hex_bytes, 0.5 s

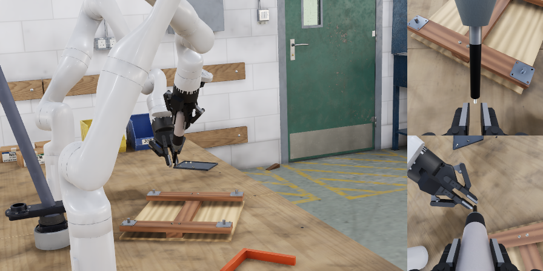R -84 314 1707, -19 82 54, 82 44 -37, 32. L -130 468 1839, 21 77 -60, -94 0 -33, 12. Camera 584, -1 21 98, 100 5 0

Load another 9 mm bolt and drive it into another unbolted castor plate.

691998602710709577FFF6D17986B582D76B872D30
